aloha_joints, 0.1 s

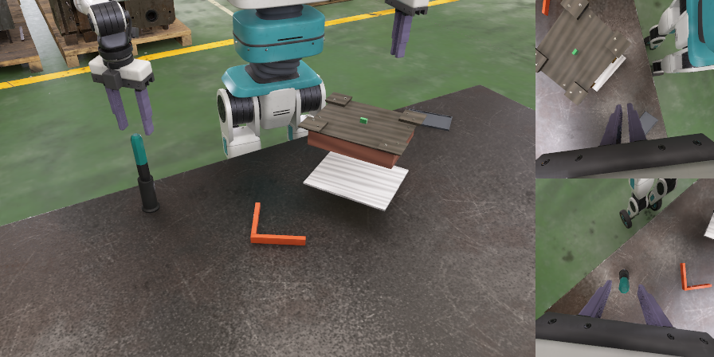R joints 97 78 -93 85 -85 97 -132, 418 -508 245, -6 6 -100, 65 76 1, 60. L joints 94 56 -76 122 -79 104 -23, 368 229 308, 0 0 -100, -100 0 0, 13. Torso joints 409. Base. Camera 1432 -551 802, -76 28 -59, 35 94 0
[1.646, 0.981, -1.326, 2.123, -1.370, 1.807, -0.398, 0.10, 1.691, 1.361, -1.623, 1.485, -1.486, 1.690, -2.304, 0.47, 0.409, 0.000, 0.000, 0.000]

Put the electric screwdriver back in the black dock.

[1.646, 0.981, -1.326, 2.123, -1.370, 1.807, -0.398, 0.10, 1.716, 1.353, -1.600, 1.473, -1.483, 1.740, -2.303, 0.47, 0.409, 0.000, 0.000, 0.001]
